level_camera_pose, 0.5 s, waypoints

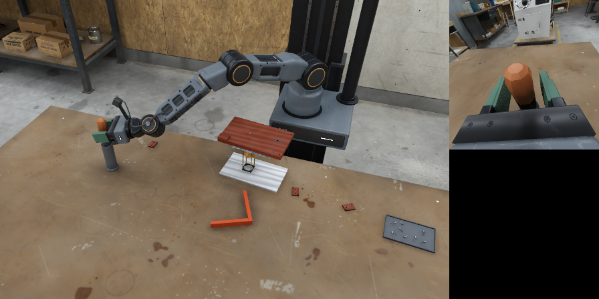R -425 813 1049, -98 17 6, 6 0 100, 52. Base. Camera 979, 0 65 76, 100 0 0
R394703512402517506506500600052 B500500500

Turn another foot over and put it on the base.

R414700510402520507507497600052
